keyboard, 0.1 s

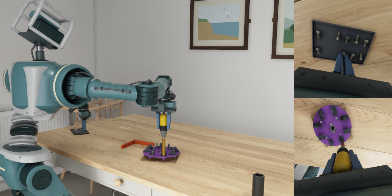R 78 368 1597, 0 100 0, 95 0 -33, 36. L -410 527 2215, 0 100 0, -34 0 94, 4. Base. Camera 543, 0 14 99, 100 0 0

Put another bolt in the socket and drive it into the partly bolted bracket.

R> x36 L> x3
